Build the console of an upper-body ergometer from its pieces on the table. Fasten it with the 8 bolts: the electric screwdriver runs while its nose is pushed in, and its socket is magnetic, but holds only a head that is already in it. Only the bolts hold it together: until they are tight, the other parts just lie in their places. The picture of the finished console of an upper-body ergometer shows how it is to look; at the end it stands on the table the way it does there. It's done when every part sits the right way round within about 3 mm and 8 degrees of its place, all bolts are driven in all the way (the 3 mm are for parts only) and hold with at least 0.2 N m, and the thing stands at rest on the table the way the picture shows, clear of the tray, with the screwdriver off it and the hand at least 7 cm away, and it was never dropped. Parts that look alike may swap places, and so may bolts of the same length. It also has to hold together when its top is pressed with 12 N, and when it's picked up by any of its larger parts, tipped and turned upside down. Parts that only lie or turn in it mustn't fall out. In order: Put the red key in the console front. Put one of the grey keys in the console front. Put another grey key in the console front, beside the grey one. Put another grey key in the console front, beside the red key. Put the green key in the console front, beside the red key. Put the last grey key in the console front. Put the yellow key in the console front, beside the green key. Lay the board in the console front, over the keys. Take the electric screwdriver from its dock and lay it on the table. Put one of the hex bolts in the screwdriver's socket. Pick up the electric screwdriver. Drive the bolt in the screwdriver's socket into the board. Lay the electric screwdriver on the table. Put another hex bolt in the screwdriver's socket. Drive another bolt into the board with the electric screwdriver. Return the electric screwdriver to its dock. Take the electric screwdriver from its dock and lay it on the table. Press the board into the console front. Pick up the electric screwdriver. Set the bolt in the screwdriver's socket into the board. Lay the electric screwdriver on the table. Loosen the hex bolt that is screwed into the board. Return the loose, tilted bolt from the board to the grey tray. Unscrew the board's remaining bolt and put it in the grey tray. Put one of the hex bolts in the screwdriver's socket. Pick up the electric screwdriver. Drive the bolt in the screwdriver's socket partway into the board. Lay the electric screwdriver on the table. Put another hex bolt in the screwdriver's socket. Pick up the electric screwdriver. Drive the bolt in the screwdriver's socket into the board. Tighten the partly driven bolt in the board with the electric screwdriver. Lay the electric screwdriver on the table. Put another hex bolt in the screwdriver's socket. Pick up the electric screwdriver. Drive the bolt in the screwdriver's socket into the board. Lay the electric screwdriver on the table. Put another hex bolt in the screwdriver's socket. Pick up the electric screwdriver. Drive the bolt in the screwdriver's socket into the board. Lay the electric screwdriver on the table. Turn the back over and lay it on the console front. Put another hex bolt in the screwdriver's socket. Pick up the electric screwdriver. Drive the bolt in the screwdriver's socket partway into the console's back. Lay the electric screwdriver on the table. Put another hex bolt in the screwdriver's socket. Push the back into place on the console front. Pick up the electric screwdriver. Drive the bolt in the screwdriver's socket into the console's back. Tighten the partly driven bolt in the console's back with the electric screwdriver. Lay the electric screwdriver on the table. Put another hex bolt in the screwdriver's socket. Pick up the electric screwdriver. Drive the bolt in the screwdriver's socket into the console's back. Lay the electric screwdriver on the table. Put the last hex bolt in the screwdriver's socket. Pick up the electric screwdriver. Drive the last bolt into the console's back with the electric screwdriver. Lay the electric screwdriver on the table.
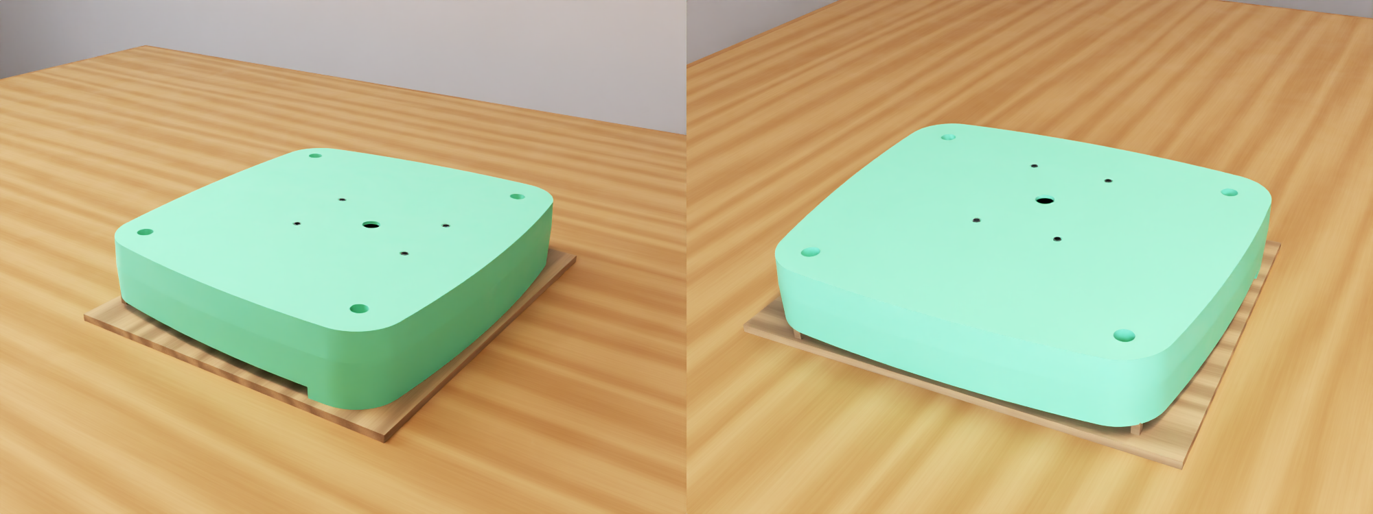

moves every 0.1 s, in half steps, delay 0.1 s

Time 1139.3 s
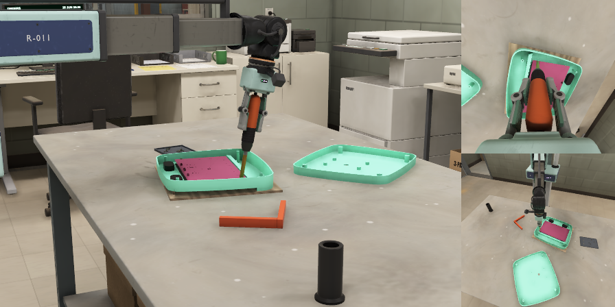C513 R510580646480598489415478451030e501521637

hold
hold
hold
hold
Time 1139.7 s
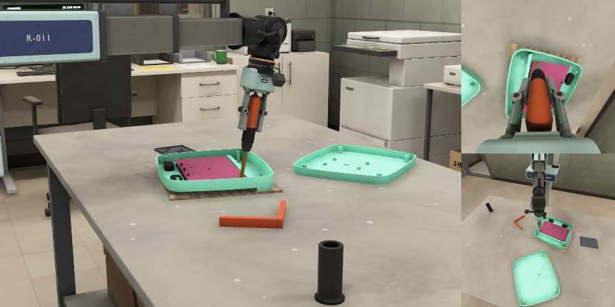C513 R510580646481598489415478452030e501521637

hold
hold
R512524504497498499500
R511524506497490499500
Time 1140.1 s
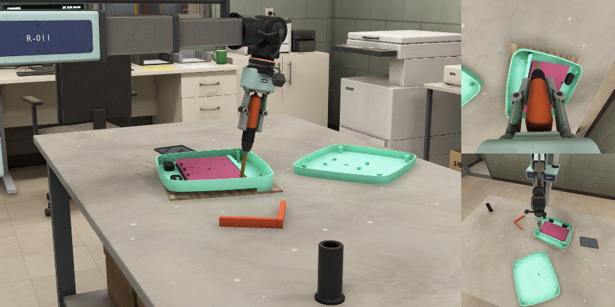C513 R511580646481598489415478452030e501521637

R509524507497482499500
R508524510497474497500
R507524512497468497500
R506524515497466497500
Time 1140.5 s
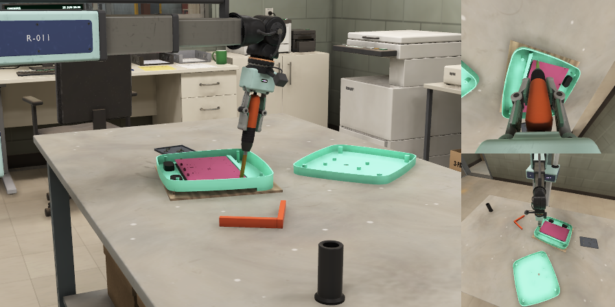C513 R510580646481598489420478445030e501521638

R506524515497466497500
R507524512499468496500
R507524512499474496500
hold
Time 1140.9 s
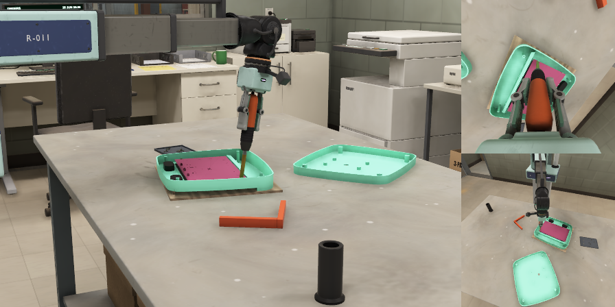C513 R510580648484597484433477429030e499521641

R509524507500492496500
hold
hold
hold
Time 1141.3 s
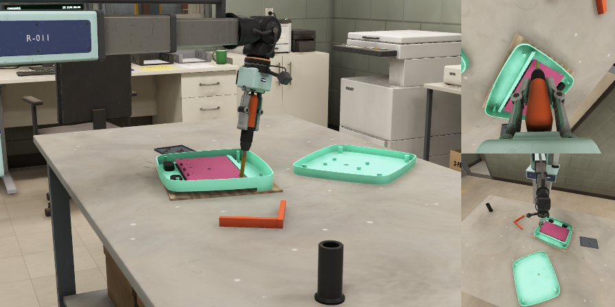C513 R509580648485597482437477426030e499521642

hold
hold
hold
hold
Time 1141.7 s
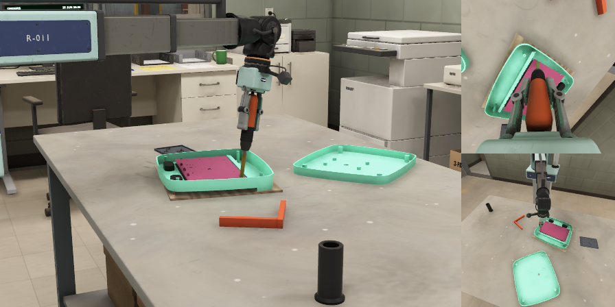C513 R509580648485597482437476426030e499522643

hold
hold
hold
hold
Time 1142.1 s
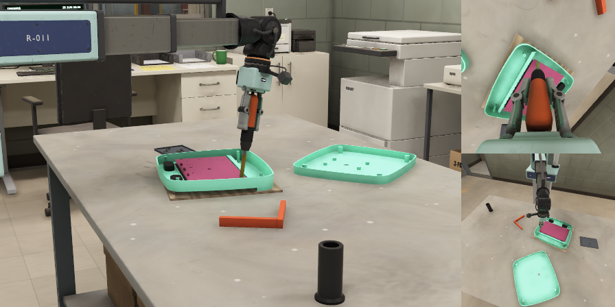C513 R510580648485597482437476426030e499522643

hold
hold
hold
hold
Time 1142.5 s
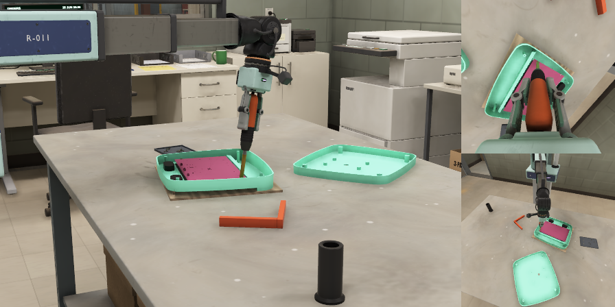C513 R510580648484597482437476426030e499522643

hold
hold
hold
hold
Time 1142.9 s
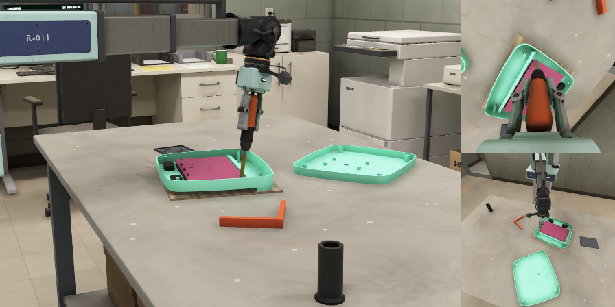C513 R510580648485597482437477426030e499522643

hold
hold
hold
hold
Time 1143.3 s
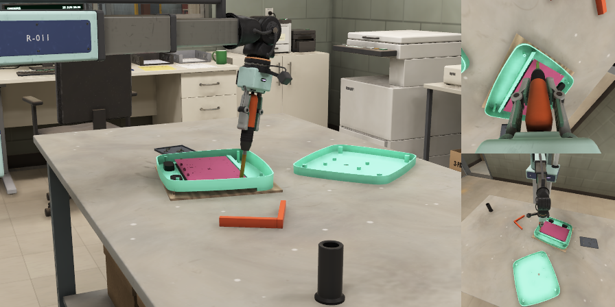C513 R510580648485597482437476426030e499522643

hold
hold
R508522503502498495500
R507524506502492495500
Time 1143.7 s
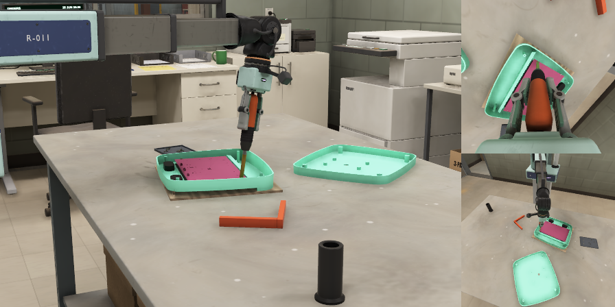C513 R510580648485597482437476426030e499522643

R505524507501484497500
R504524509499476498500
R503524512499470498500
R499524513499466498500
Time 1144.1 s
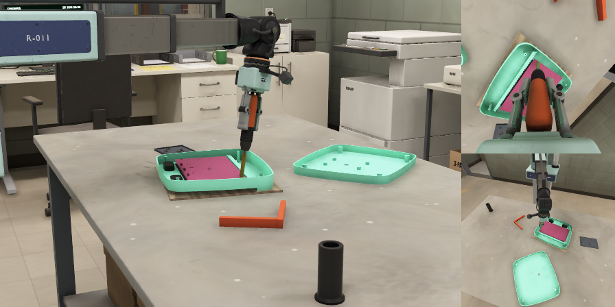C513 R509580649486597480444476420030e498522644

R500524515498464501500
R500524515498468501500
R500524515498472501500
R503524512498482501500
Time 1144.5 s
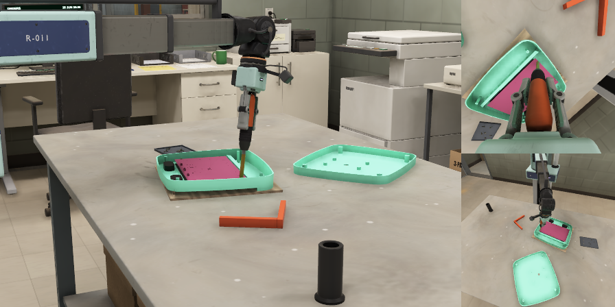C513 R508580650489597477461474412030e496522647

hold
hold
hold
R504524505504498499500
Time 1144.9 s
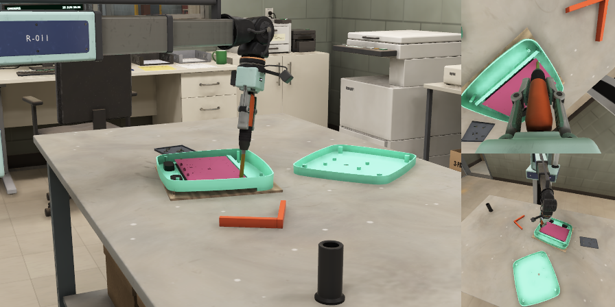C513 R508580651489596474466472410029e496522649

hold
hold
hold
hold
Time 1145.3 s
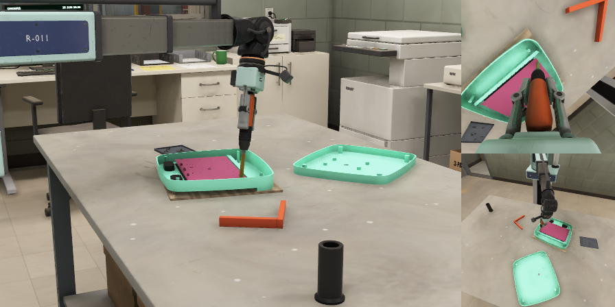C513 R508580651490596474467472410030e496522650

hold
R503522503
hold
hold
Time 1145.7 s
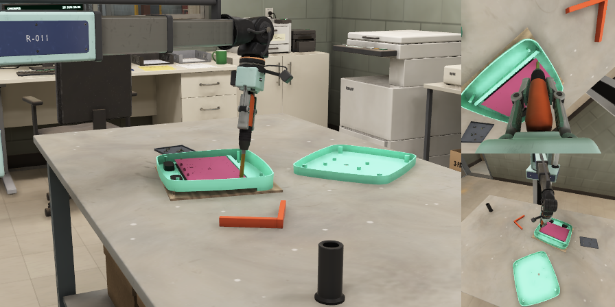C513 R508580651490596474467472410030e496522650

hold
hold
hold
hold
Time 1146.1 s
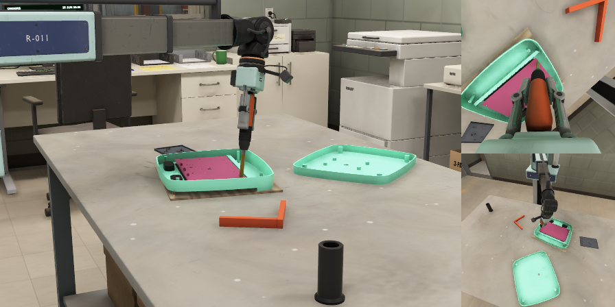C513 R508580651490596474467472410030e495522650

hold
hold
hold
hold
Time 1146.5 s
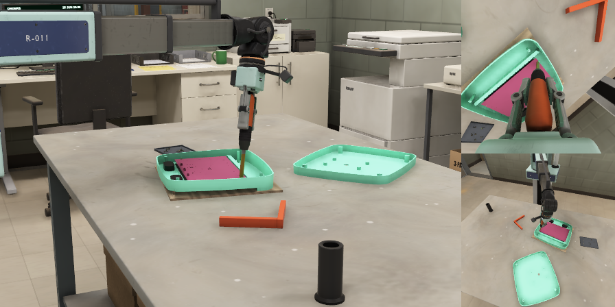C513 R508580651490596474467472410030e496522650

hold
hold
hold
hold
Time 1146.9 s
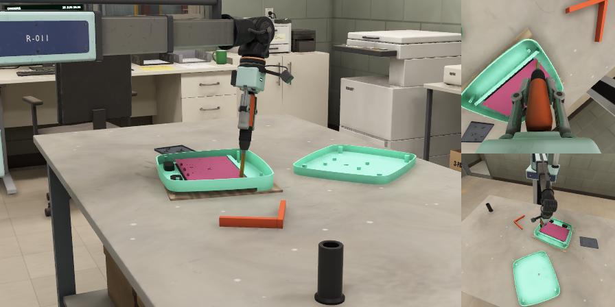C513 R508580651489596474467472410030e496522650

hold
hold
hold
R501522504505498496500
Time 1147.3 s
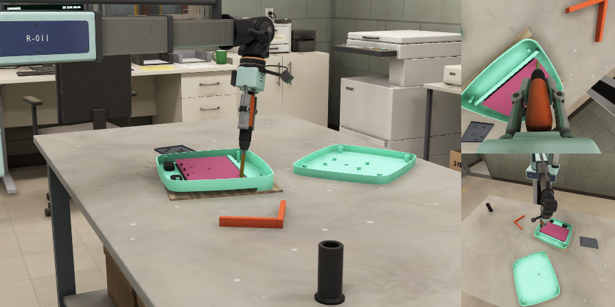C513 R508580651489596474467472410030e496522650

R500524506504492499500
R497524508502482499500
R495524508502474499500
R493524509500470500500
